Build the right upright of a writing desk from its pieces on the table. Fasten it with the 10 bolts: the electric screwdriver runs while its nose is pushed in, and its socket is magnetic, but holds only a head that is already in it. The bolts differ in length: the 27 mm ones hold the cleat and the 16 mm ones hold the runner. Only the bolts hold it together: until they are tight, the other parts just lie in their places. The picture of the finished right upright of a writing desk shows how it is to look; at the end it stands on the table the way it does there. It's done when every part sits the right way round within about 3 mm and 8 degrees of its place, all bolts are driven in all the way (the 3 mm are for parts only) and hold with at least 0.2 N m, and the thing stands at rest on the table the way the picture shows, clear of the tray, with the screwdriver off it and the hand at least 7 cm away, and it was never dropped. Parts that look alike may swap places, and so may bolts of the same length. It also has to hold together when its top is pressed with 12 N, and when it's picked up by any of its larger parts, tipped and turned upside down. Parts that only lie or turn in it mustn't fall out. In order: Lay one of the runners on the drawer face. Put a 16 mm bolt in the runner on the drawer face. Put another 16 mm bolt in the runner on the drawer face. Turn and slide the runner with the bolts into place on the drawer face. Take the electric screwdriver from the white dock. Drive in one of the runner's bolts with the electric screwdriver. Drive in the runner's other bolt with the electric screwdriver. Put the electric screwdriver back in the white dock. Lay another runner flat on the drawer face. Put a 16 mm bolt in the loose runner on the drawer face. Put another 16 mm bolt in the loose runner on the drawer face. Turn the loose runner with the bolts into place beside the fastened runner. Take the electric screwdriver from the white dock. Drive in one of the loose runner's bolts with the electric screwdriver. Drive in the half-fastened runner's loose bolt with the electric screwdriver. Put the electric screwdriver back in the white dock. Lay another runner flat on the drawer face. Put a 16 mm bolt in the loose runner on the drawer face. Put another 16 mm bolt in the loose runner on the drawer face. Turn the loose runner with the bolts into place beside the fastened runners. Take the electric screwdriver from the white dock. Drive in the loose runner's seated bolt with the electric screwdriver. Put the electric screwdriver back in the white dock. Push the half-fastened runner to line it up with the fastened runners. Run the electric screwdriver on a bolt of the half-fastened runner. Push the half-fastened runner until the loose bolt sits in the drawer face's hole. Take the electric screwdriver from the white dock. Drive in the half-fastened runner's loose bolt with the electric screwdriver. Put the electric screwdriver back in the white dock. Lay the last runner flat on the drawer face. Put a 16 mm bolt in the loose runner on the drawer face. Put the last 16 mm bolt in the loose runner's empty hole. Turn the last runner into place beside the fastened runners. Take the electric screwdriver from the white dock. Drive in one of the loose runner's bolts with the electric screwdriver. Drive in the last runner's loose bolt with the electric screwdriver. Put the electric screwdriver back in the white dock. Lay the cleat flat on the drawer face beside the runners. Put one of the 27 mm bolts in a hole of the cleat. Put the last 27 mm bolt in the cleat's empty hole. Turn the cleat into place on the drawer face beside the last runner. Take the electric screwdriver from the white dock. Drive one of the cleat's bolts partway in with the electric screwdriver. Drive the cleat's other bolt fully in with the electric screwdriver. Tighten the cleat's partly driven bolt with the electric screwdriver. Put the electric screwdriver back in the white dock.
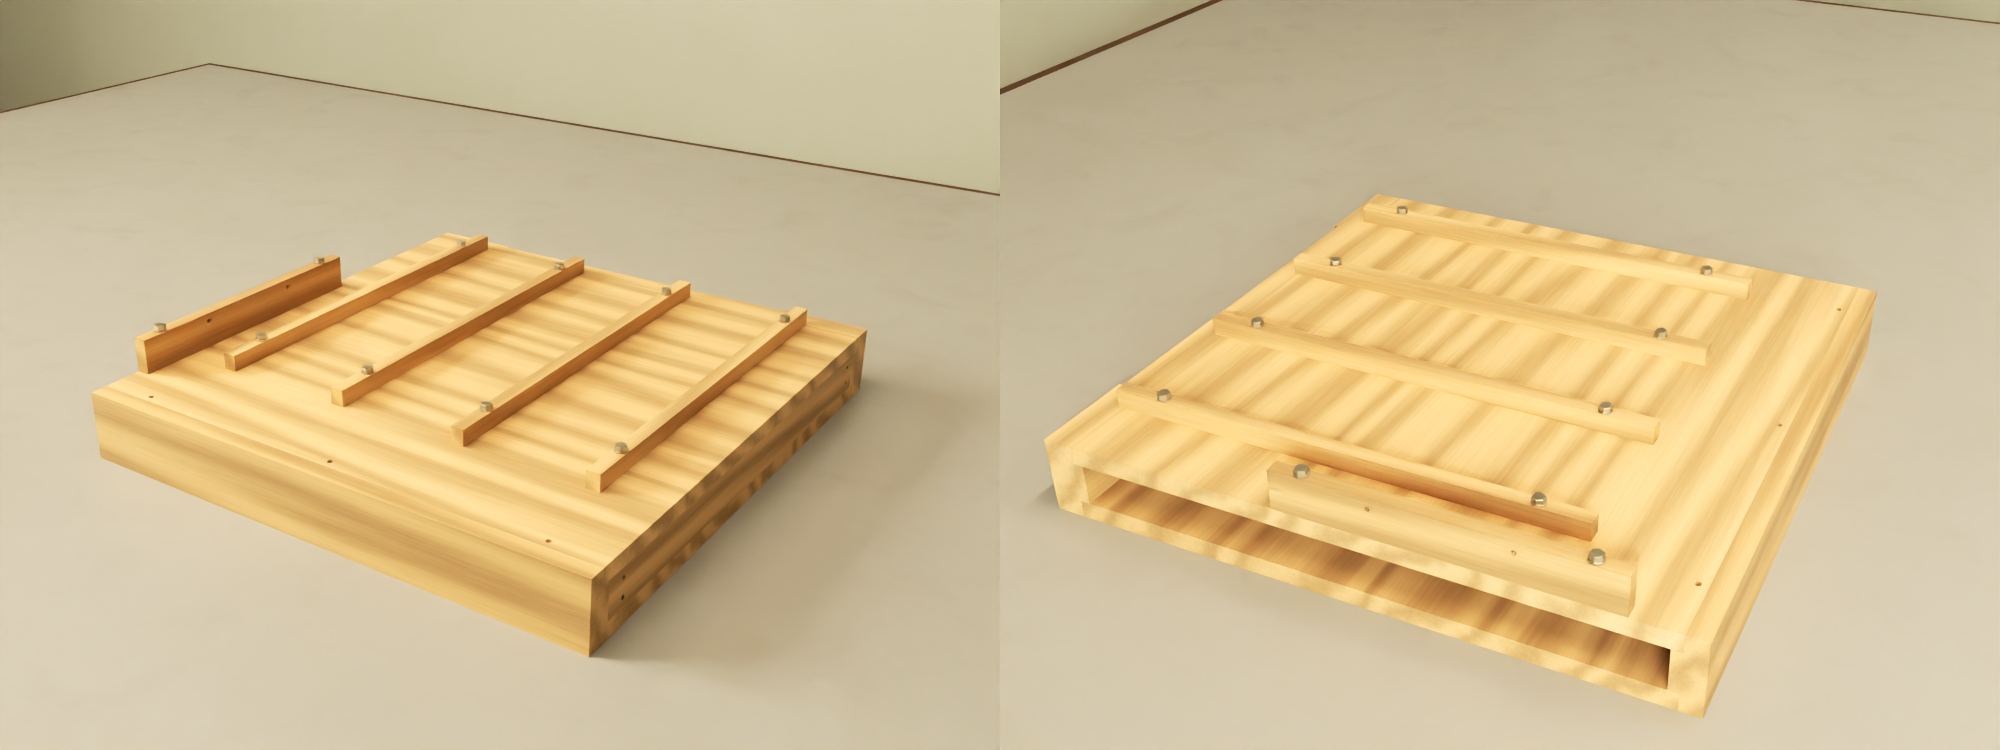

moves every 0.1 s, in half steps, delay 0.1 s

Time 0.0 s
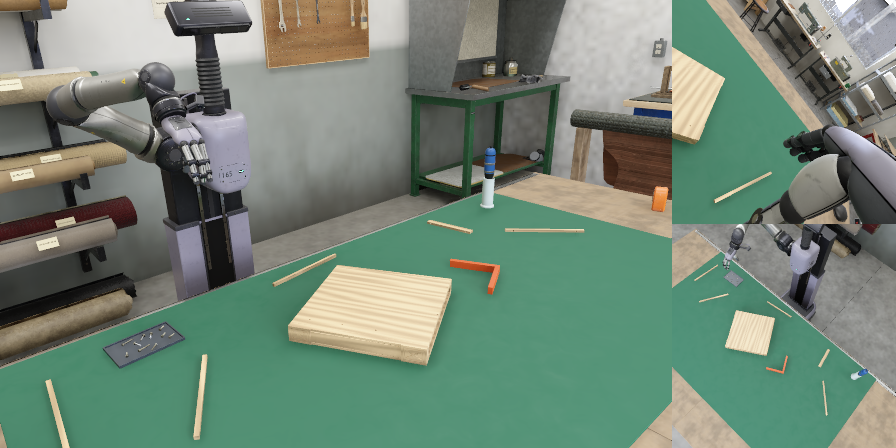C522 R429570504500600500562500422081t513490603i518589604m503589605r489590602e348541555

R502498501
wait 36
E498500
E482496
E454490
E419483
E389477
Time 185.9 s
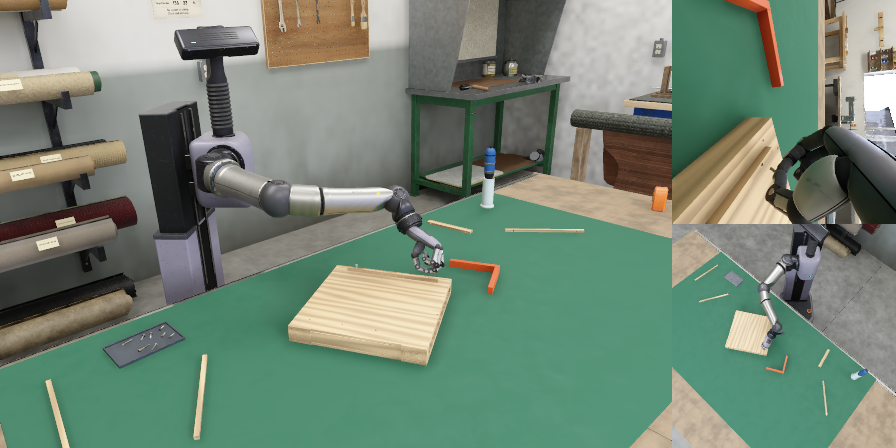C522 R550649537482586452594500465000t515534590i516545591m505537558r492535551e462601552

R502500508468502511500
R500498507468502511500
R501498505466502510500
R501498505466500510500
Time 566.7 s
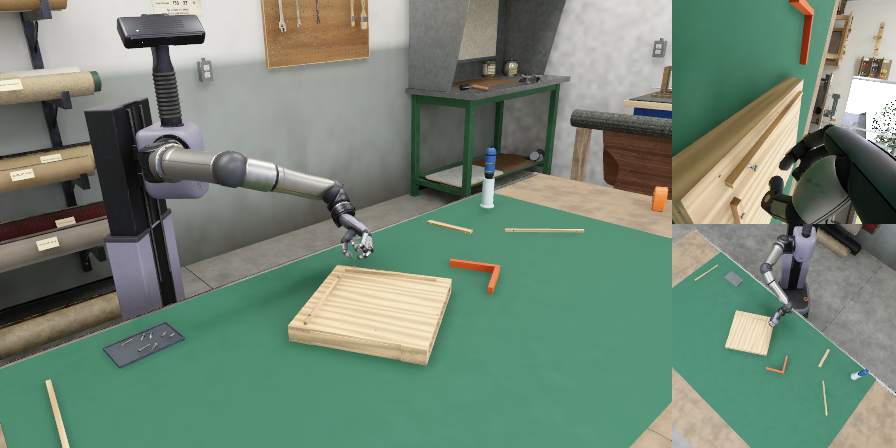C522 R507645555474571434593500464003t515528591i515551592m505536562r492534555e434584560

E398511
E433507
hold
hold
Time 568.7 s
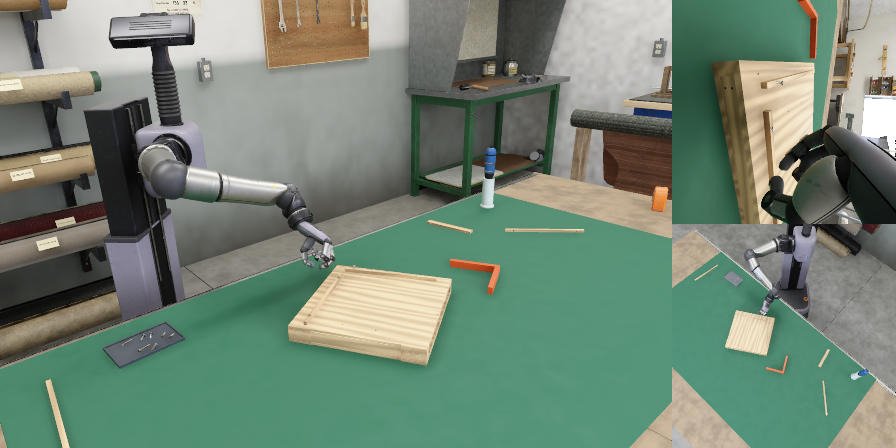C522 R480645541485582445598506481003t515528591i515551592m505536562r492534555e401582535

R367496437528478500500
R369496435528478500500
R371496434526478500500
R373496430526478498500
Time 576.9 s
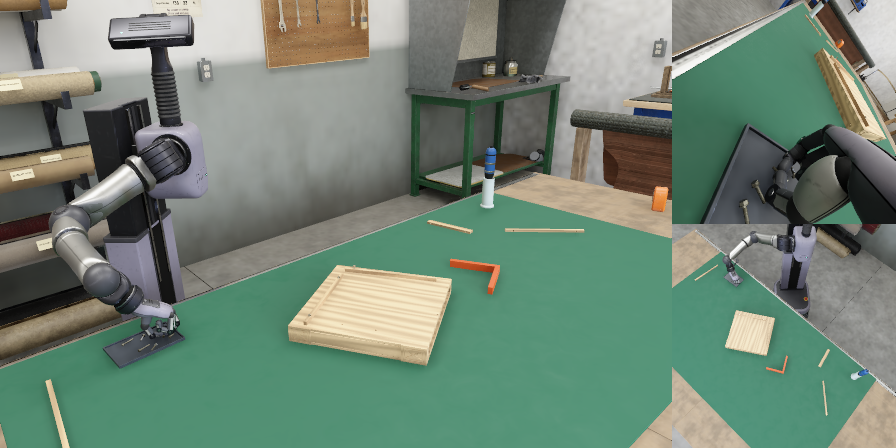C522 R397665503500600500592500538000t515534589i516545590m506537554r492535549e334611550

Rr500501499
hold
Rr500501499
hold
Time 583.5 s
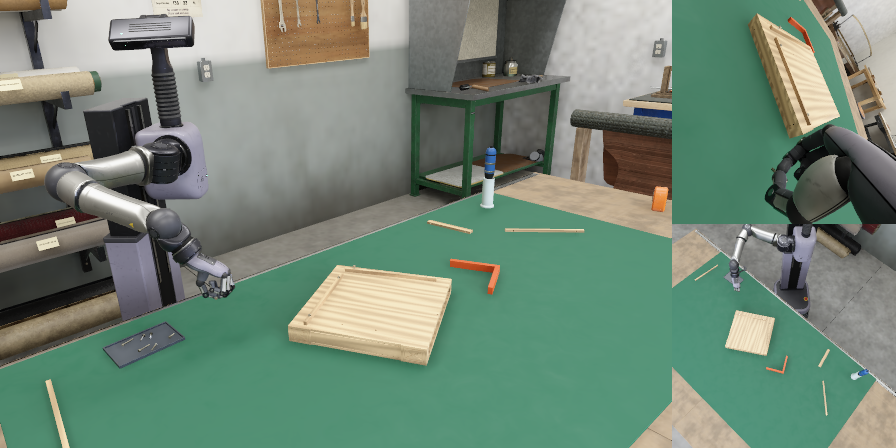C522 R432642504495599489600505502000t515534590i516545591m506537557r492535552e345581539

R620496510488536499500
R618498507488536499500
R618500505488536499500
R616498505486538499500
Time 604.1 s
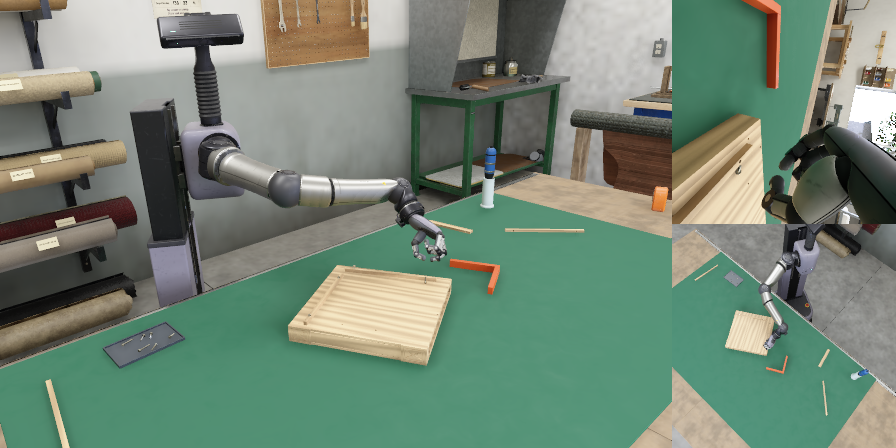C522 R551641540479575437596503471003t515528590i515550591m506537562r492534555e468595552

R484380492550450502500
R482374492552448503500
R480374491552446501500
R480374491552446501500e472476482
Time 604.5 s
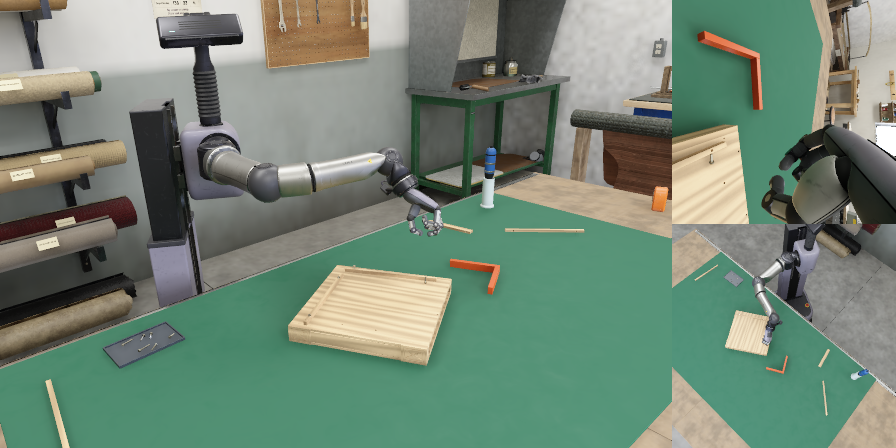C522 R549623539491589456600509499003t515528590i515550591m506537562r492534555e458588544

R480374491552446501500
R482374492552448503500
R485384495548452502500
R488402498542458502500
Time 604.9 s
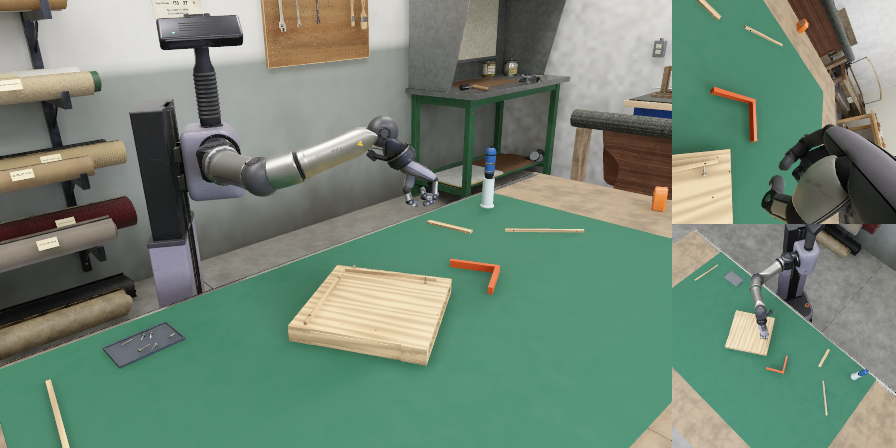C522 R546604538499598481596507529003t515528590i515550591m506537562r492534555e455584542

R492426499532468500500
R494448500522476499500
R496468501513486500500
hold
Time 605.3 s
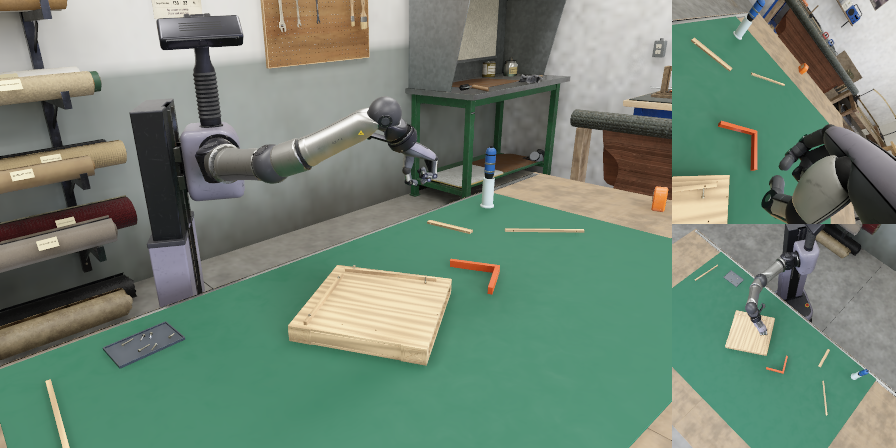C522 R545592538500600498589501546003t515528590i515550591m506537562r492534555e461578547

hold
hold
hold
hold
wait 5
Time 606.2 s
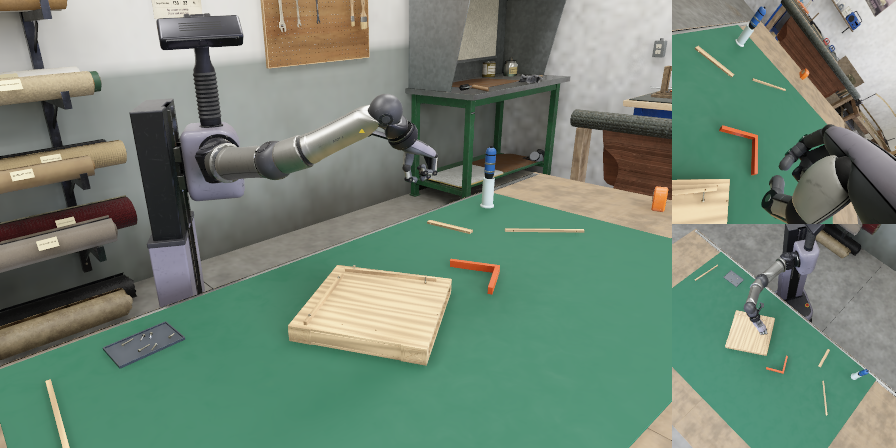C522 R545591538500600500588500547003t515528590i515550591m506537562r492534555e462576549

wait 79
E502500
E518498
E547494
E581489
E608484
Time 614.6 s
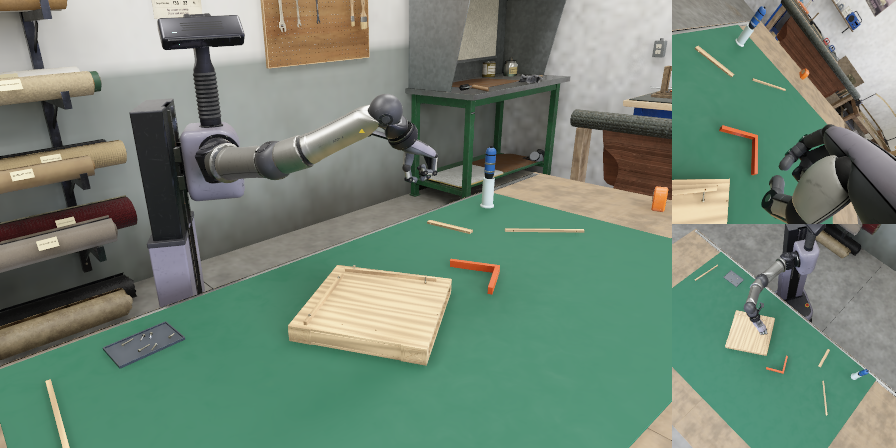C522 R545591538500600500588500547003t515528590i515550591m506537562r492534555e462576549

E622482
E618483
E598486
E564491
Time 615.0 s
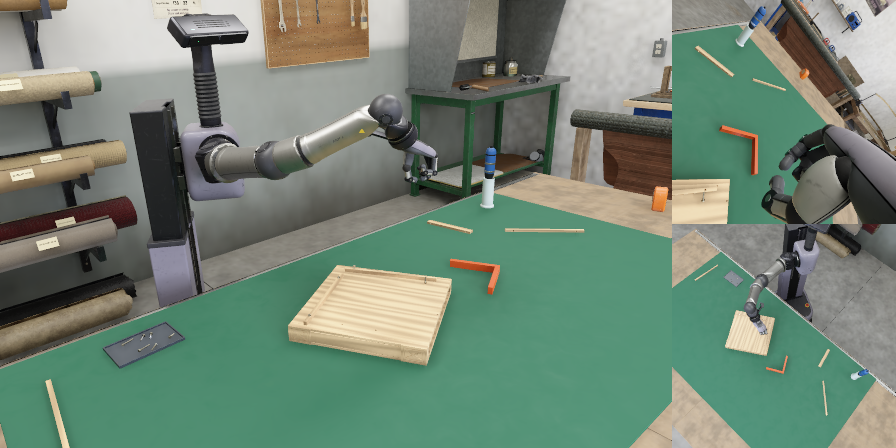C522 R545591538500600500588500547003t515528590i515550591m506537562r492534555e462576549

hold
hold
hold
hold
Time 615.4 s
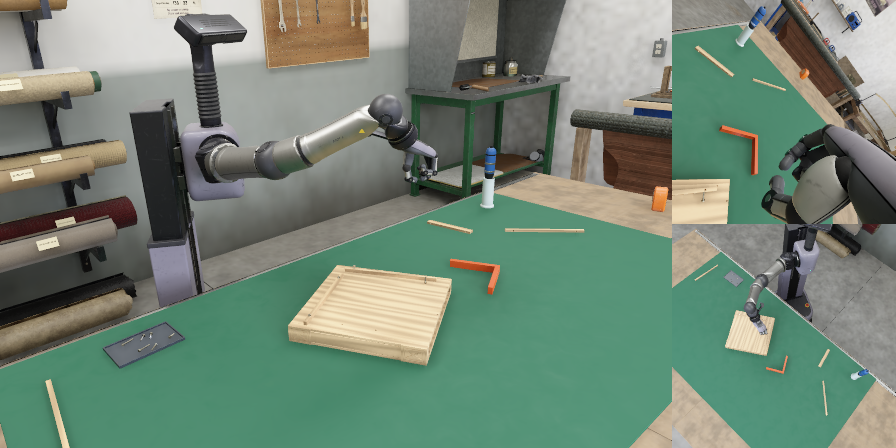C522 R545591538500600500588500547003t515528590i515550591m506537562r492534555e462576549

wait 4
R501506506500502500500
R510530520500512500500
R520558535500522500500
R530584552500532500500e478550473
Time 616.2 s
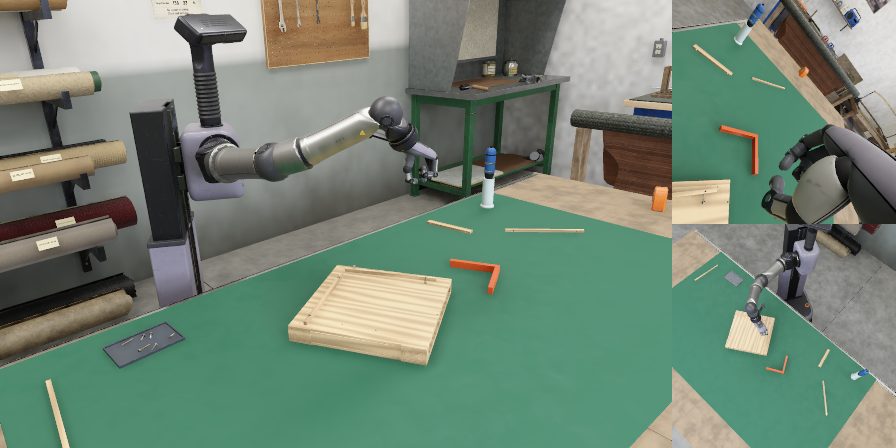C522 R546594540500600500590500545003t515528590i515550591m506537562r492534555e462577548

R538602564500538500500
R544610570501540497500
R546614571501542497500
R542616571501542497500
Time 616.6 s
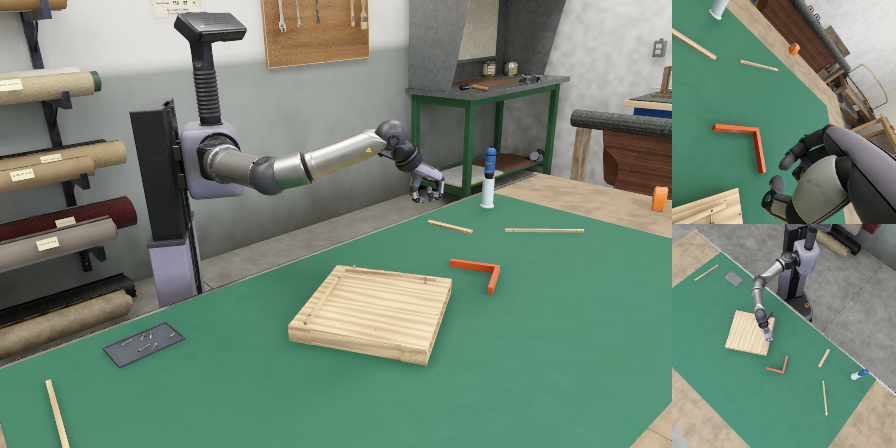C522 R552609549500600500597500525003t515528590i515550591m506537562r492534555e459584545

R542618571502544499500e519538515
R539618570500544500500
R540614567500542500500
R537602562499538498500
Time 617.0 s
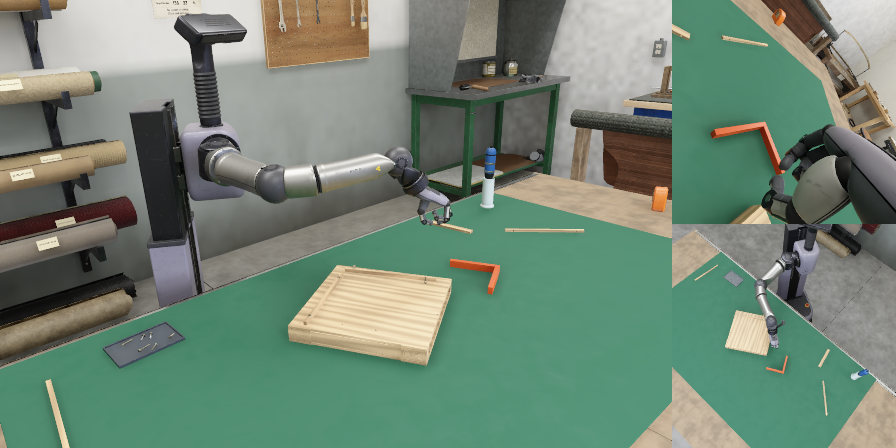C522 R559628559499600500600501502003t515528590i515550591m506537562r492534555e462590547

R529582550501532497500
R518552531
hold
R501508506
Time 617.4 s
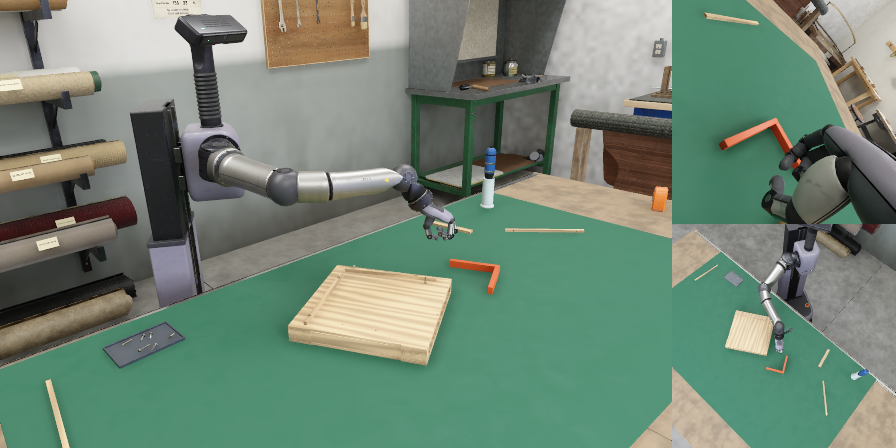C522 R564641566500600500599500486003t515528590i515550591m506537562r492534555e467594552

hold
hold
hold
B500500499
B502502490
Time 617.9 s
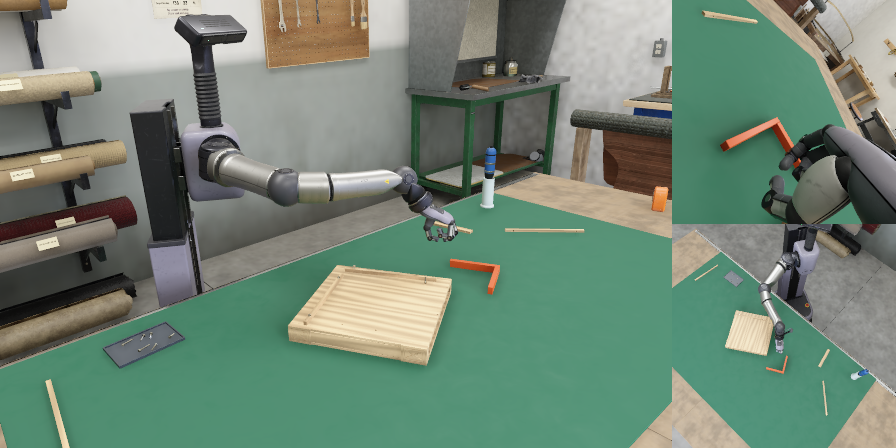C522 R564642567500600501599500485003t515528590i515550591m506537562r492534555e467594552

B506505473
B510507456
B513509445
B513510441
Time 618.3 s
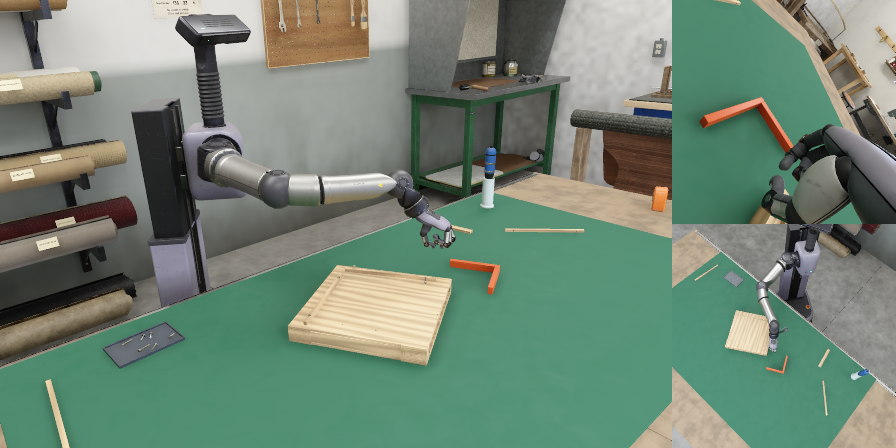C522 R559641554500600500597500476003t515528590i515550591m506537562r492534555e463594549

B512509444
B510507456
B506505473
hold
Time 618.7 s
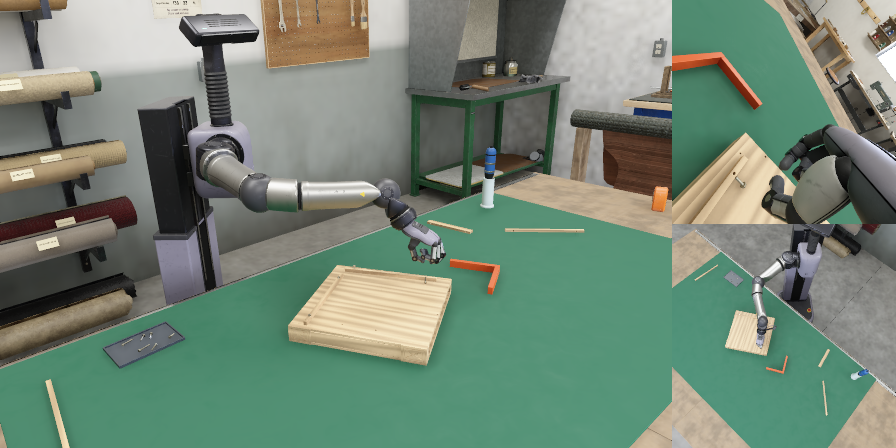C522 R549641534500600501592500462003t515528590i515550591m506537562r492534555e453594543

hold
hold
hold
R500498503
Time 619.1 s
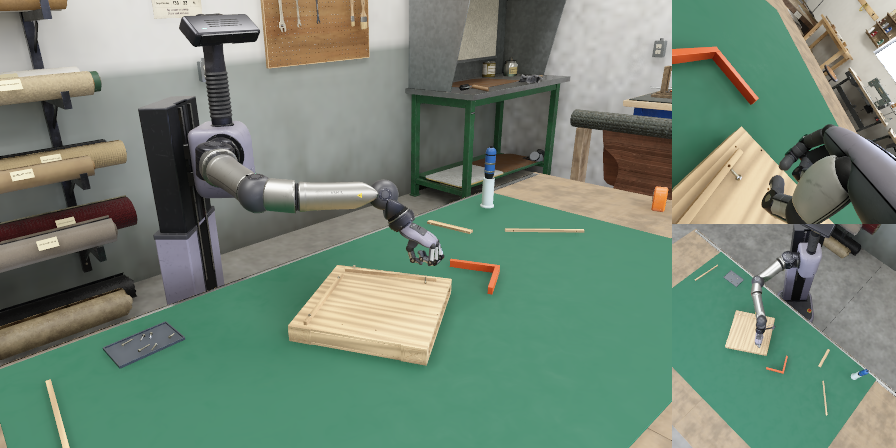C522 R549641533500600501592500461003t515528590i515550591m506537562r492534555e451594543

hold
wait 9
R498510501
R497532500
R497548500
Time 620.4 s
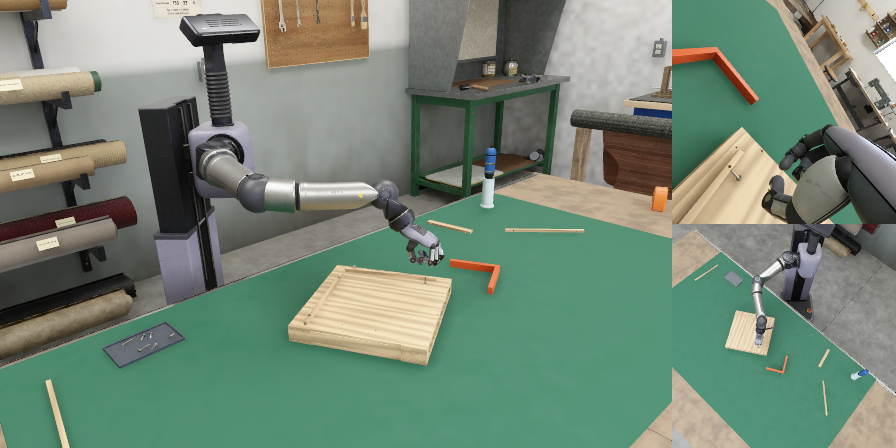C522 R549642533500600500592500461003t515528590i515550591m506537562r492534555e451594543

R499554498498500501500
R499542498
R498526501
R498510501
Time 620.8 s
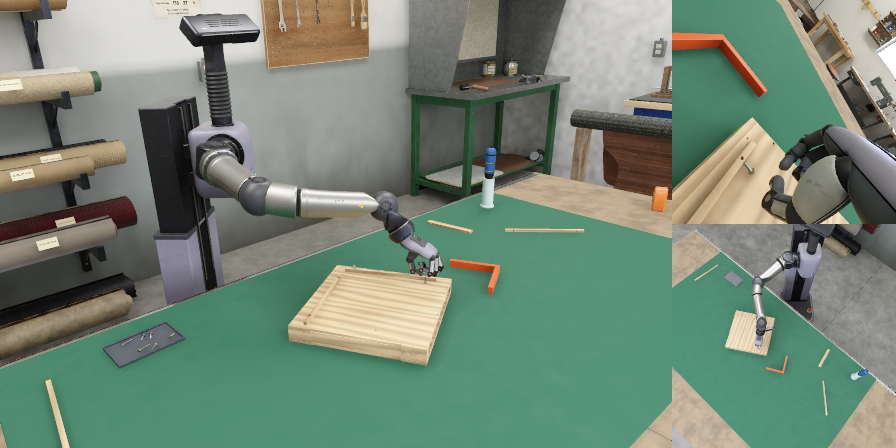C522 R549649533500600500592500461003t515528590i515550591m506537562r492534555e452596544

hold
hold
hold
hold
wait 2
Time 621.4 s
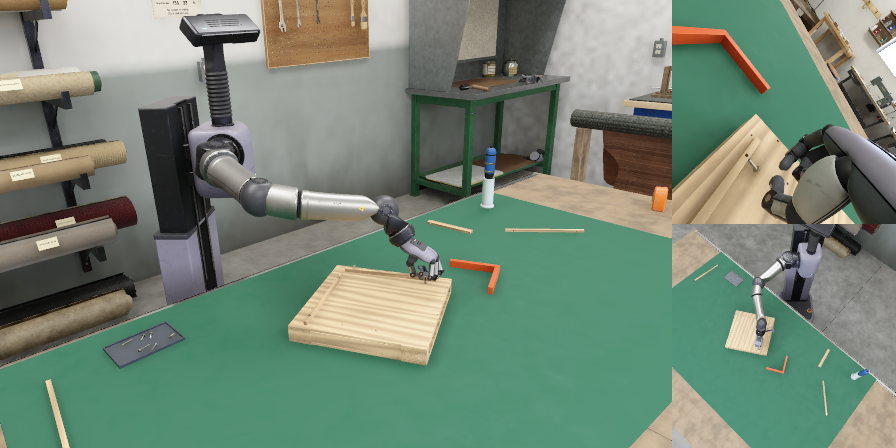C522 R549651533500600500592500461003t515528590i515550591m506537562r492534555e452597544

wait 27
R500498503500498500500
R504500510500486500500
R506504519500474500500
R508510525500462500500
R509514526500458497500
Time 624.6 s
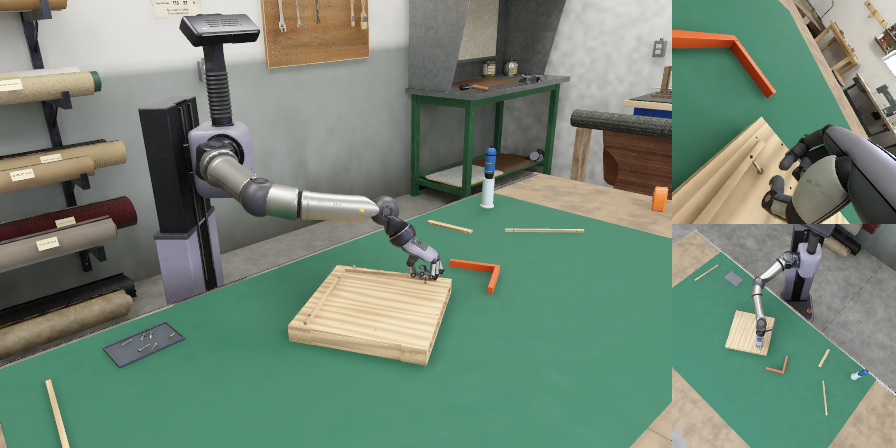C522 R549652534499600500595501469003t515528590i515550591m506537562r492534555e452597544

R508518522500468497500
R506518516500480497500
R502514509
R500508506500496500500
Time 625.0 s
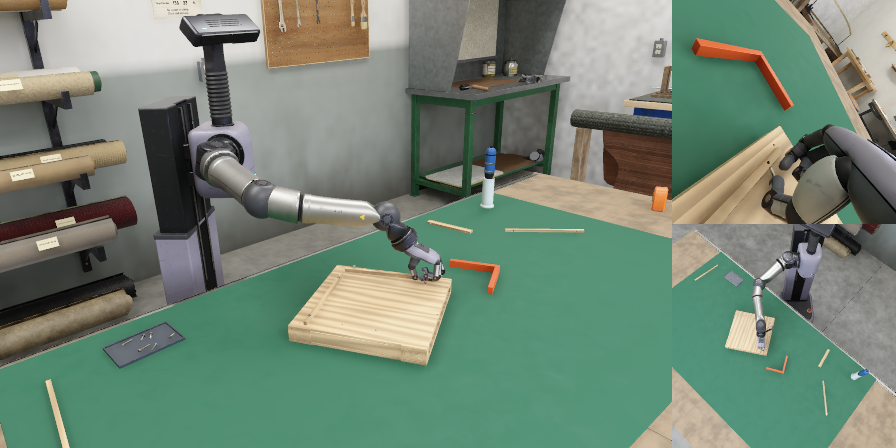C522 R551655537501600500599499485003t515528590i515550591m506537562r492534555e453598545

hold
hold
hold
hold
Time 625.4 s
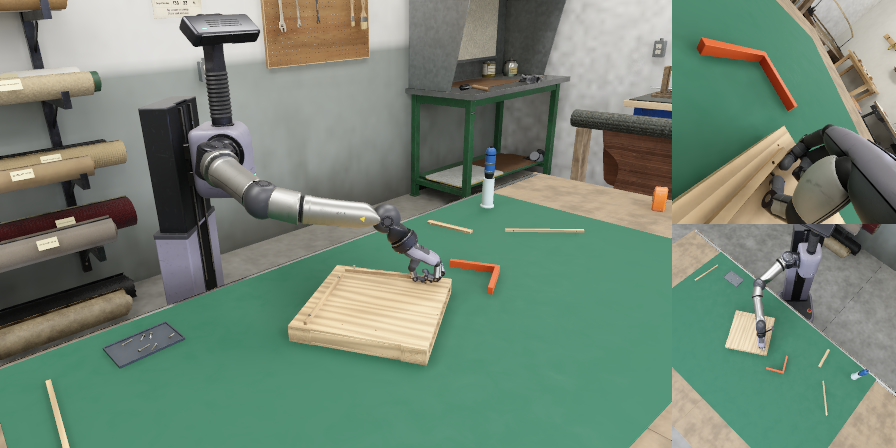C522 R551655538500600500599500486003t515528590i515550591m506537562r492534555e454599545

hold
hold
R498498501
R498500501
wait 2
R498500501t500501500i500499500
Rt500502500
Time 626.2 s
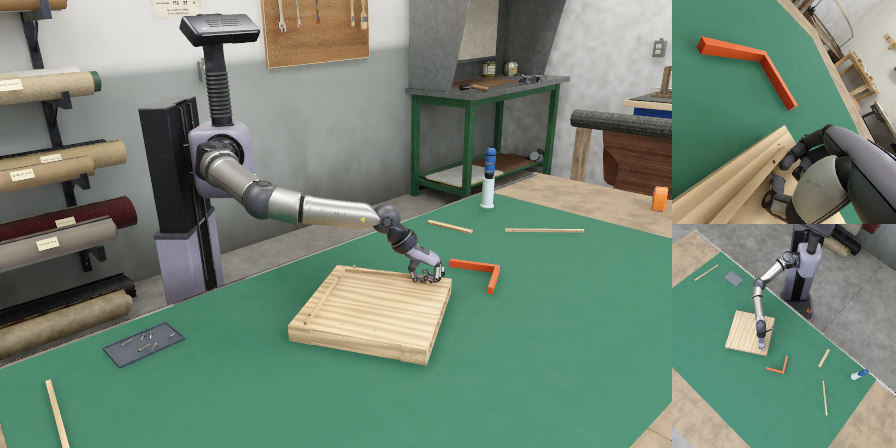C522 R551656537500600500599500486003t515528590i515550591m506537562r492534555e454599545

R498502501t500505498i500496498m500500498r500500498
Rt501506498i501495498m500500497
Rt501506498i501495498r500500497
Rm500500497
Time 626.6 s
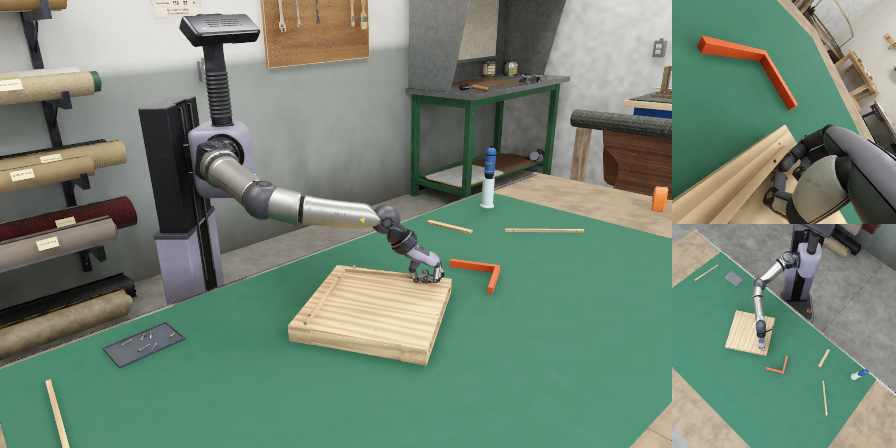C522 R550656537500600500599500486000t515532589i516547590m506537560r492534554e454599545

Rt500502499i500498500r500500498
R500500503t500503499i500497499m500500497r500500498
Ri501496499r500500498
Rt500504499m500500497r500500498
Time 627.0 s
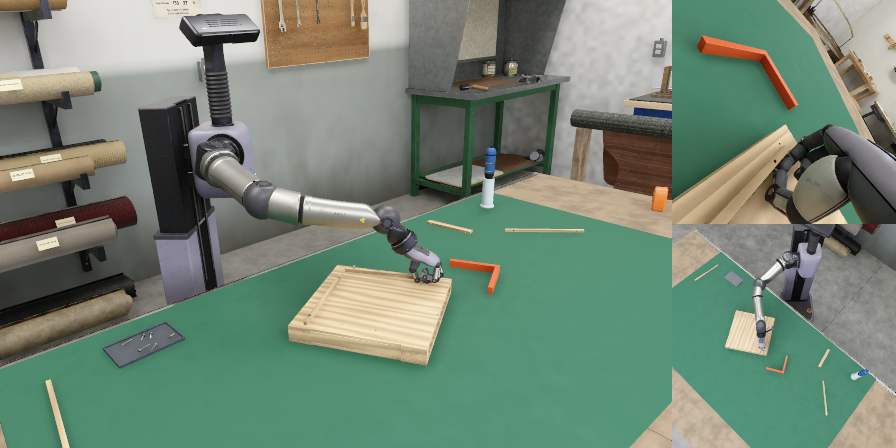C522 R550656537500600500599500486000t515534589i516546590m506537557r492534551e454599545

Rr500500498
Rt500502500i500498500m500500498r500501498
hold
R498500501m500500501r500501500
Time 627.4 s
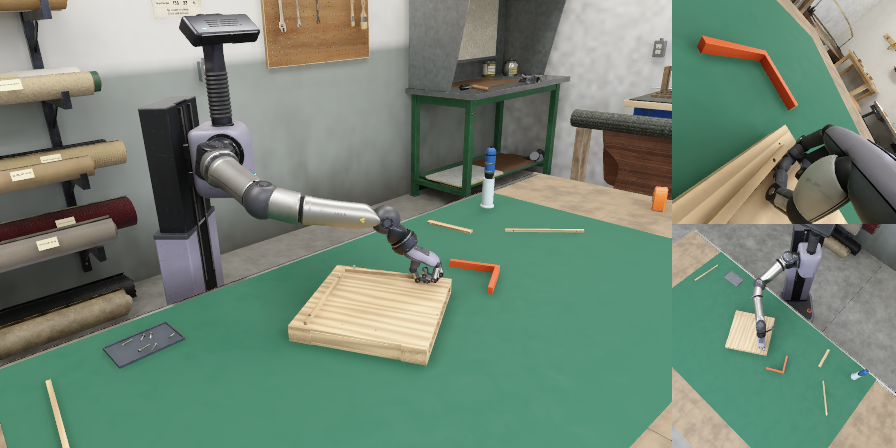C522 R551656537500600500599500486000t515535589i516545590m506537554r492534549e454599545

R498500501r500500501
Rm500500502
hold
Rr500500501
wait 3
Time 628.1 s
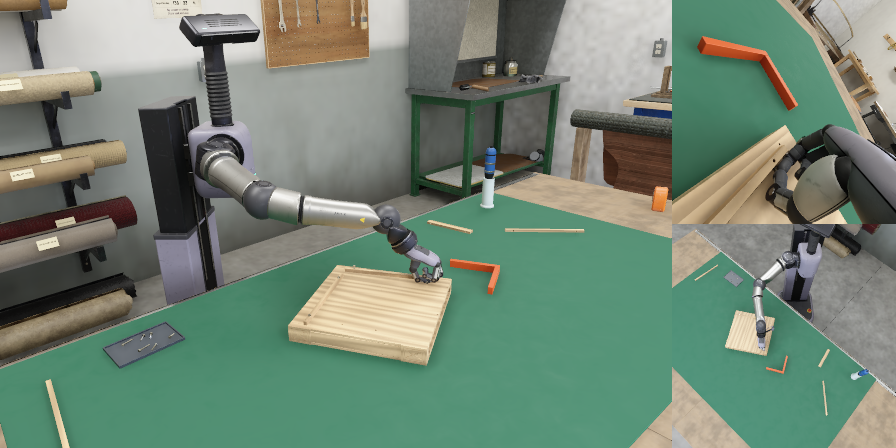C522 R551656538500600500599500486000t515535589i516545590m506537556r492535550e454599545

Re526410512
Rt501503499
hold
hold
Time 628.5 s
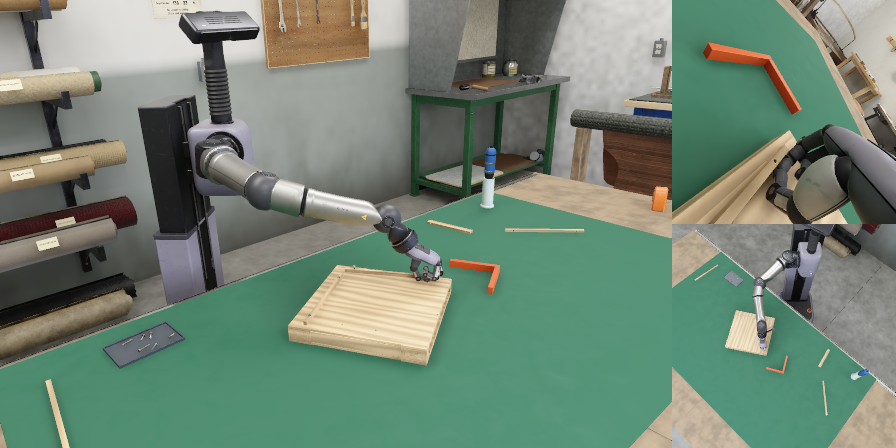C522 R551656539500600501599500487000t515535589i516544590m506537556r492535550e456594546

Ri500498500
hold
hold
hold
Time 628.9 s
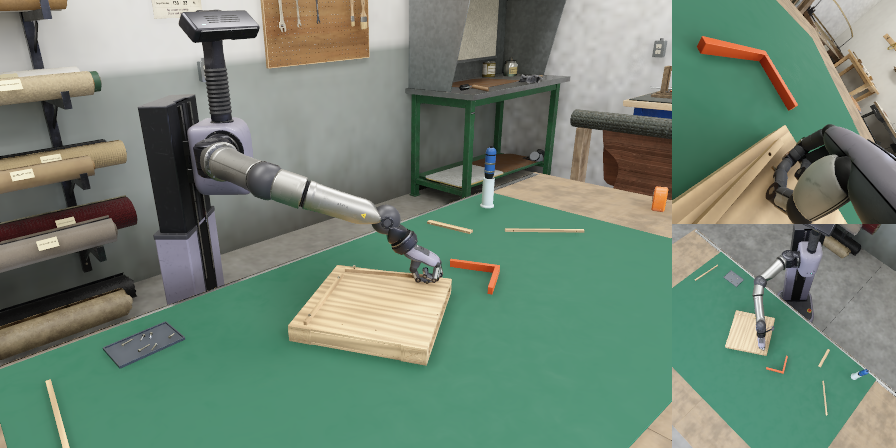C522 R551656537501600500599500486000t515535590i516544590m506537556r492535550e457588547

Rt500503498
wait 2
Rr500500499
R498498501m500500499
R498494501t500502499i500499500
R498488501
R500480503m500500501r500500501
R500472503
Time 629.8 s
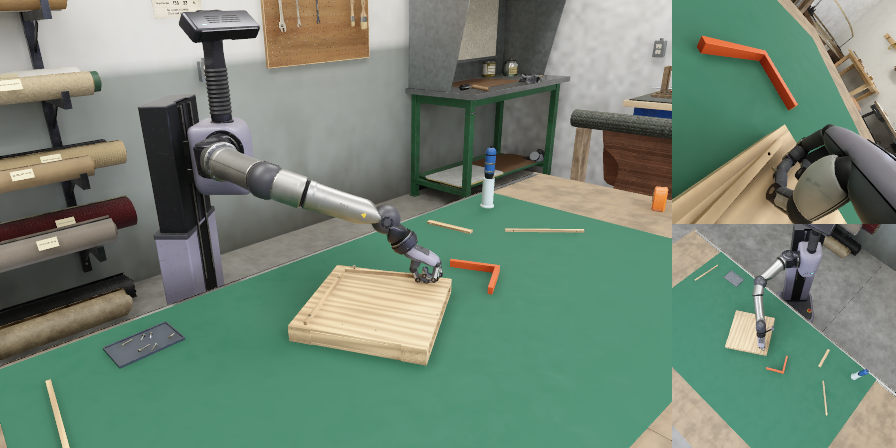C522 R550656537500600500599500486000t515535590i516544591m506537555r492535549e457587546

R498470504m500500502
R497474503t500501500r500500501
R498480501
hold
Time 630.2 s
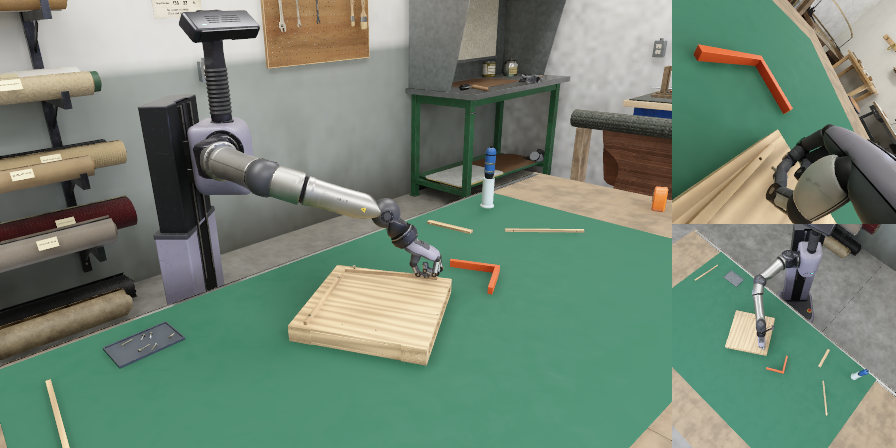C522 R551652538500600500599500486000t515535590i516544591m506537557r492535550e456586546

Rm500500501
hold
hold
Rr500500501
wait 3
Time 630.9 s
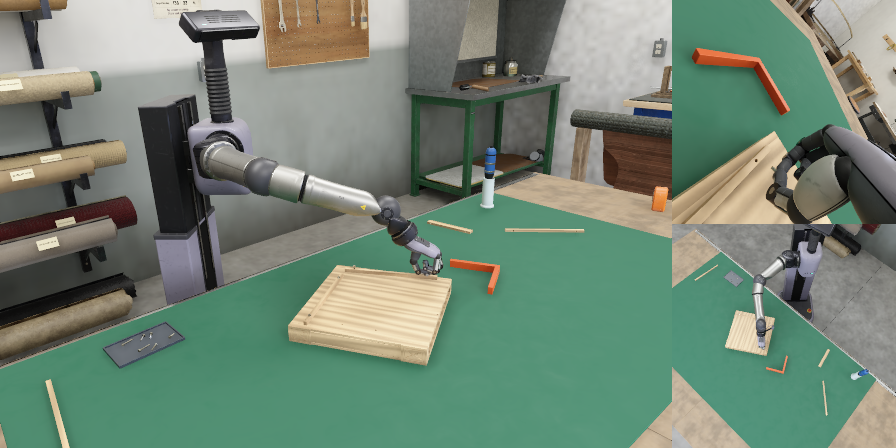C522 R551651537500600500599500486000t515535590i516544591m506537558r492535552e456585546

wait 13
Re497510497
hold
Re493524495
Re493528495
Re492530497
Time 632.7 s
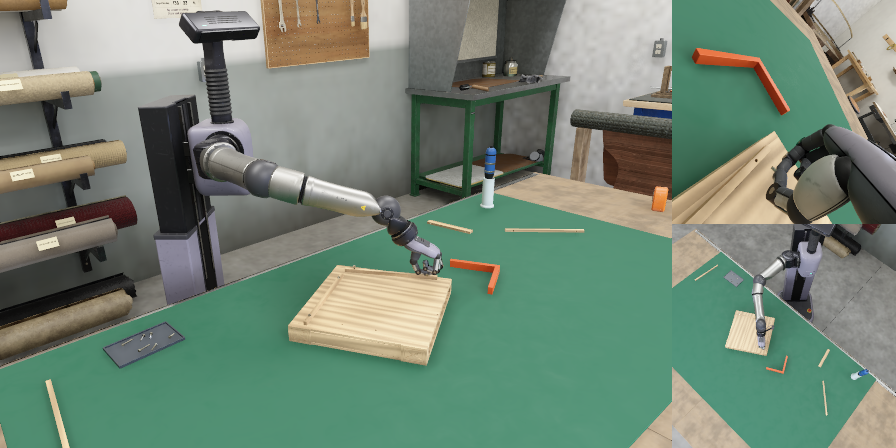C522 R551651537500600500599500486000t515535590i516544591m506537558r492535552e455586545

hold
Re496520498
hold
hold
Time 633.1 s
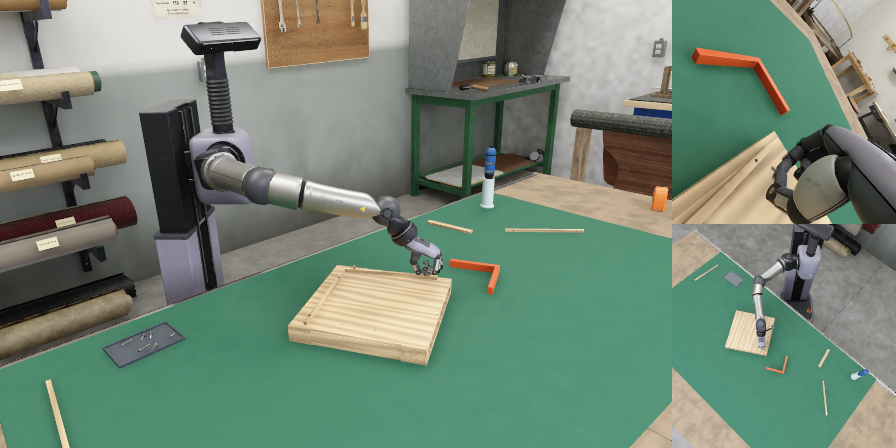C522 R551651537500600500599500486000t515535590i516544591m506537558r492535552e454590545

hold
hold
hold
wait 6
R498496504494504502500
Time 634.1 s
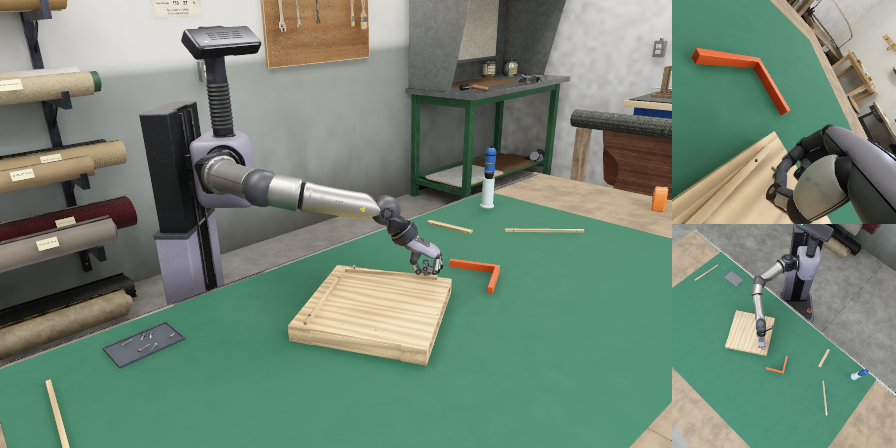C522 R551651537500600500599500486000t515535590i516544591m506537558r492535552e454591545

R497490505487508503500
R497482508481514506500
R497478508476518505500
R499478508472520508500
